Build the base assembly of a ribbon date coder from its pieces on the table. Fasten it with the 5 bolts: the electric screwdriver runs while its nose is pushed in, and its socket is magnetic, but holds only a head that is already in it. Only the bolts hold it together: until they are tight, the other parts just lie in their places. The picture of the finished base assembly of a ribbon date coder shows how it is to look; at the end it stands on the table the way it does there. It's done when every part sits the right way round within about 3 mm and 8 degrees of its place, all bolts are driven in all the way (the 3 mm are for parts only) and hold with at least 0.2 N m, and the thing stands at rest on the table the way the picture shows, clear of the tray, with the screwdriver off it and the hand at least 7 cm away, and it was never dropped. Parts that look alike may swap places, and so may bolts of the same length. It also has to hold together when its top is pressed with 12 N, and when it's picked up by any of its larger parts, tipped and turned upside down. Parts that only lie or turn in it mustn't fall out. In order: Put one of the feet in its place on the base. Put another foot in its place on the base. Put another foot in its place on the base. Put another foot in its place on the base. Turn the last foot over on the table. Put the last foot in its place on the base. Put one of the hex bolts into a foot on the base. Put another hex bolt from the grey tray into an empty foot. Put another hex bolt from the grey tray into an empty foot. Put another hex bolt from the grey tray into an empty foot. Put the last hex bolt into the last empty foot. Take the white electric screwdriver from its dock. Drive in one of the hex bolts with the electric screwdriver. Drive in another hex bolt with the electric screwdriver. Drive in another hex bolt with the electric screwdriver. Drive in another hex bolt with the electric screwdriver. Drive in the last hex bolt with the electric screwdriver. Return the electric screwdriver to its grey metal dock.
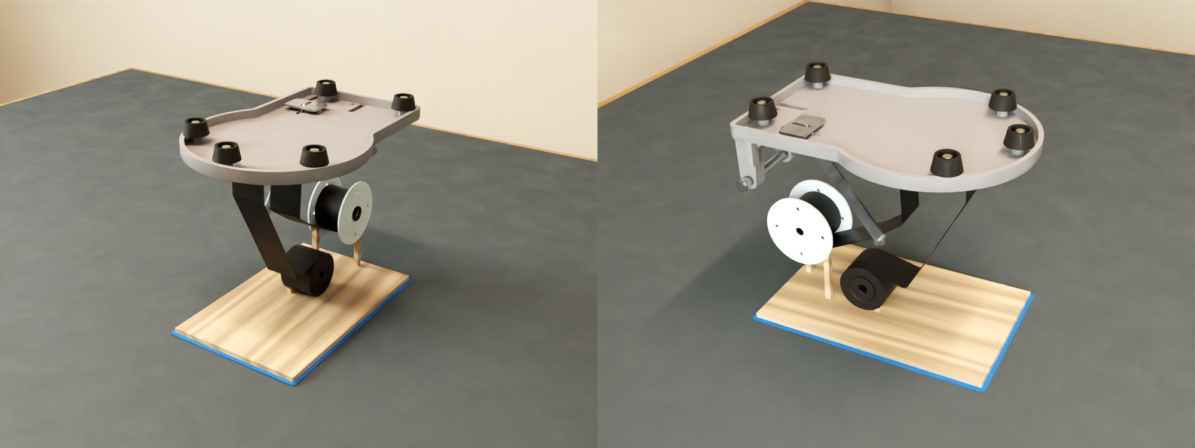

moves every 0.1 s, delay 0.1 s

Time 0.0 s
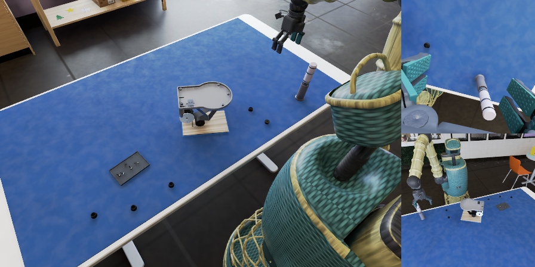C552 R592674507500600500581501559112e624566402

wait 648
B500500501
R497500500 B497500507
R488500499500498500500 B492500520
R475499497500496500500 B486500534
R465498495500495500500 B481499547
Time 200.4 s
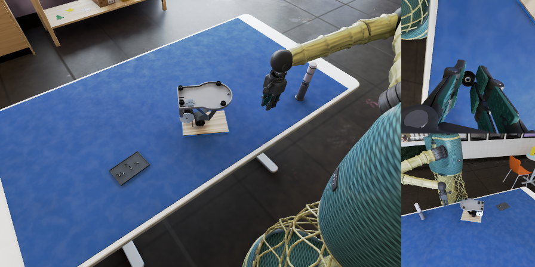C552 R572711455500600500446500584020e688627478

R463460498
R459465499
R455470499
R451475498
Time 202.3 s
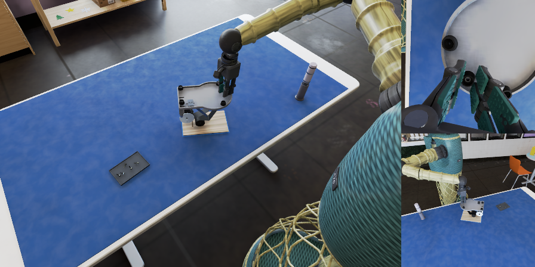C552 R522692453500600499446501584020e632602491

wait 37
R502500501
R505500503
R507501504
R506502503
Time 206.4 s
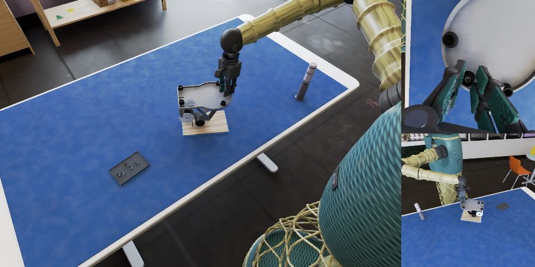C552 R524692454500600499446501584020e633602491

R504504502
R501504500
R500503499
R500502499
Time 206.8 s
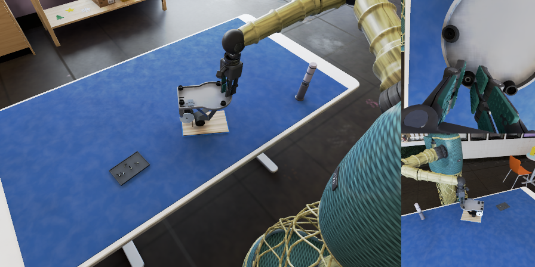C552 R525693455500600499446501584020e635603491

R500501500500500500515
R500500500500500500514
R500500499
hold
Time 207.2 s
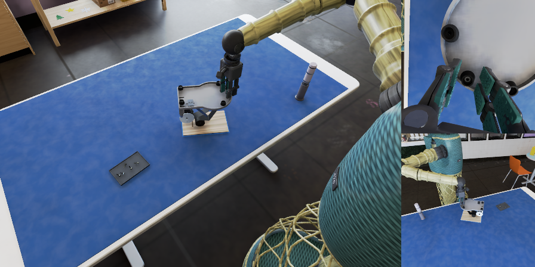C552 R525694455501600499446501584033e635603491

hold
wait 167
R500499499
R500492499
R498484498
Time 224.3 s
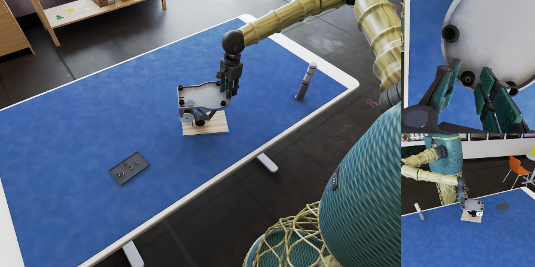C552 R525694455501600499446501584034e635603491

R486481491
R471483482
R459488474500496500500e453485496
R454494470500491500488
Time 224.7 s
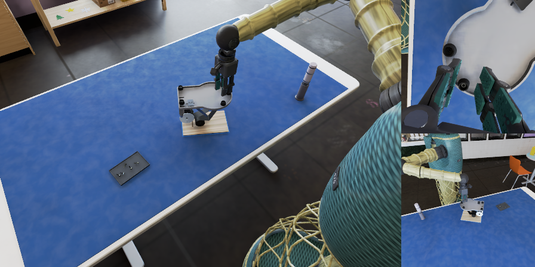C552 R517686450500600499445501584034e628599491

R456498468500484501500
R458499467499478502500e449492491
R463502469498474502500
R467504473498472502500
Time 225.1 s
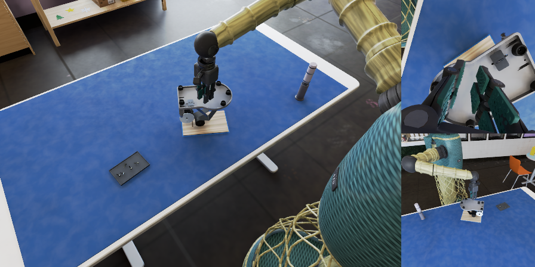C552 R498685436500600499425501566022e605593487

R470505476498471502500e466502490
R473505478499471501500
R474506479499471501500e470505490
R474505479498471501500
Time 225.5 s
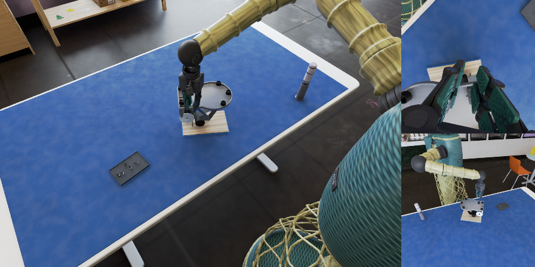C552 R485688426500600496404501529022e589593482

R475507479498472501500
R474507480498472501500e471508489
R475509481498471500500
R475511482498471500500
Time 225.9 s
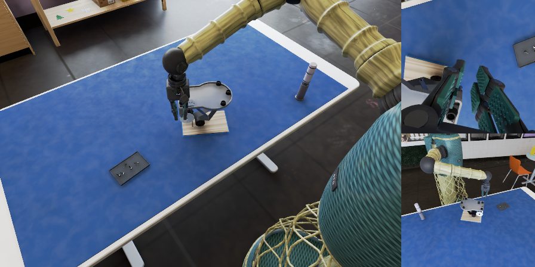C552 R474691417502600493401501485022e575596477

R475512482498472500500e471512485
R474512483499472500500
R474514484499472500500
R474514484498472500500e470515482
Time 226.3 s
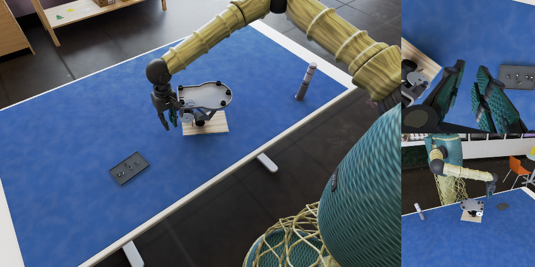C552 R463696410505600492416500445022e561600470

R475517484499471499500
R475518485499471500500
R474520484499471500500e471518477
R472523484499472499500
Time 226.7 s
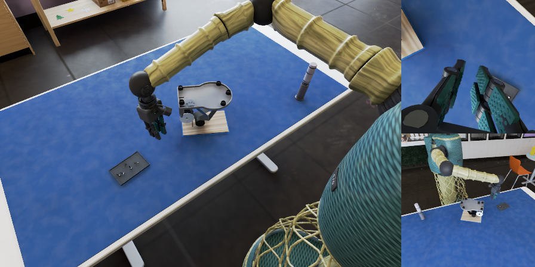C552 R452704404510599493447500415022e548606461

R469529484500474499500
R467534483500477500500e467526467
R471541483500484500500
R477544486500491500500
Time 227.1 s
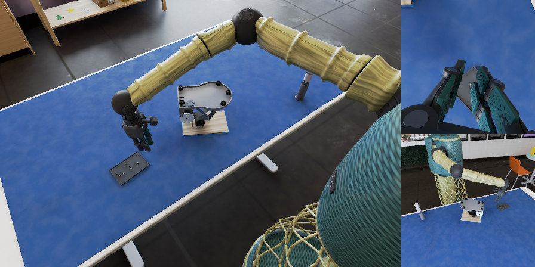C552 R438717396514599497482499402022e534616448

R484540491501496501500e484527477
R491537494
R496526497
R499518499500500501500
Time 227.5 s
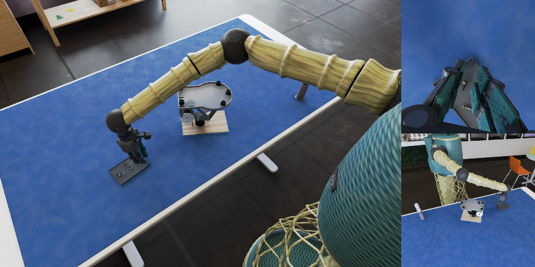C552 R432734393515599498487500401022e526628437

R500508501
R501503500
hold
hold
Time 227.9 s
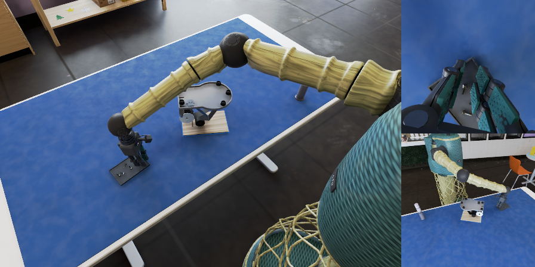C552 R432737393514599498488499401022e525631436

hold
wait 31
R500501499500500500496
R500505499
R500507499
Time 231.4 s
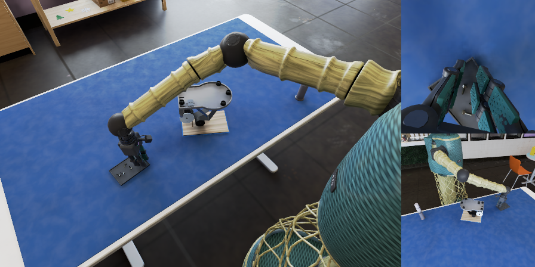C552 R432737393514599498487499401021e525631436

R501506499500499500500
R501504499
R501503500
hold
